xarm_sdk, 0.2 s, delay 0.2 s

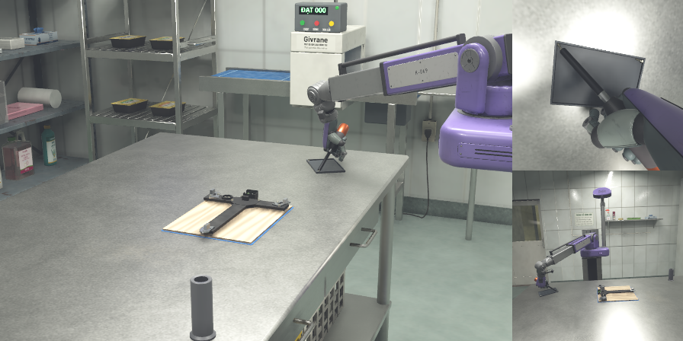R 513 -413 35, -82 -6 -57, 57 -15 -81, 0, tips 36 65 101, 19 31 73, 5 29 74, -8 26 70, -21 27 69. Base. Camera -70 1789 652, 37 -89 -28, -92 -38 -1
arm.set_servo_cartesian([513.0, -412.8, 34.7, -125.2, 9.3, 88.0])
arm.set_gripper_position(0)
arm.move_thumb(36.0, 65.1, 101.5)
arm.move_index(19.0, 31.2, 73.4)
arm.move_middle(4.9, 29.1, 74.1)
arm.move_ring(-8.4, 25.6, 69.6)
arm.move_little(-20.6, 27.1, 69.5)
base.move(0.0, 0.0, 0.0)

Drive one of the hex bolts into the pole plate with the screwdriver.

arm.set_servo_cartesian([513.6, -414.2, 41.6, -124.4, 9.8, 88.1])
arm.move_thumb(34.0, 66.6, 101.5)
arm.move_index(19.8, 29.5, 69.2)
arm.move_middle(5.9, 29.1, 73.1)
arm.move_ring(-9.3, 28.6, 53.6)
arm.move_little(-16.9, 27.1, 52.5)
base.move(0.0, 0.1, 0.0)
